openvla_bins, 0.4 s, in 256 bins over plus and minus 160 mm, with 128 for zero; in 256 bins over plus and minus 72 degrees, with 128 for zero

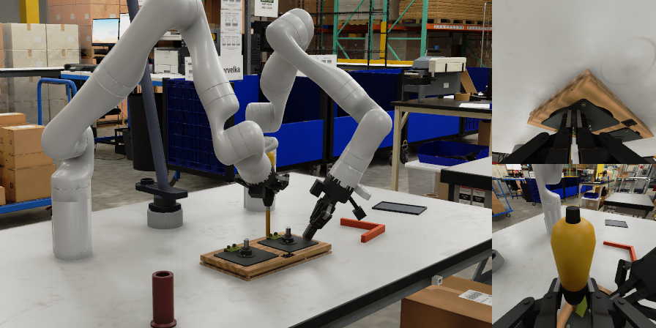R 53 56 1662, 22 32 92, 97 5 -25, 30. L 162 165 1679, -50 85 15, 0 17 -98, 4. Camera 1275, 1 -98 -18

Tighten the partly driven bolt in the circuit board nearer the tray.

128 130 128 128 128 128 0 128 128 128 128 128 128 17
